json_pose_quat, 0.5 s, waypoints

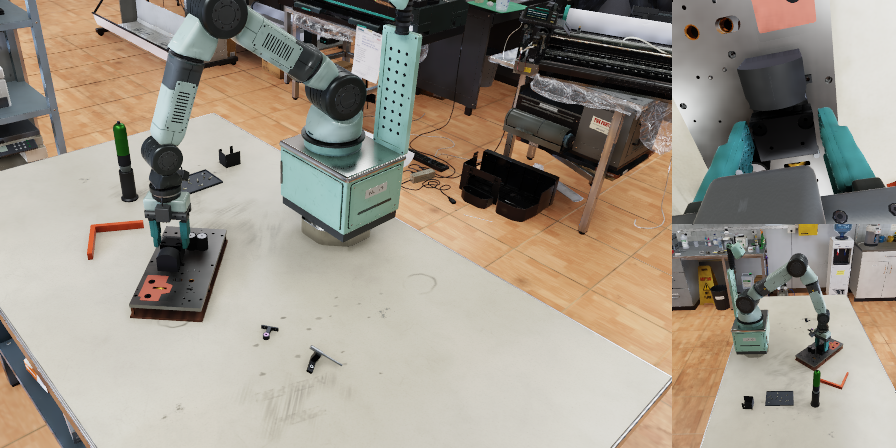R 439 -102 87, 1 2 -100, 71 -70 -1, 56. Camera 1001 1020 933, -59 -60 -54, -74 68 5
{"arm": {"position": [0.439, -0.102, 0.087], "rotation": [0.007, -0.922, -0.387, -0.009], "gripper": 0.056}}

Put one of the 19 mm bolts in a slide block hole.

{"arm": {"position": [0.436, -0.111, 0.128], "rotation": [0.008, -0.929, -0.371, -0.008], "gripper": 0.060}}
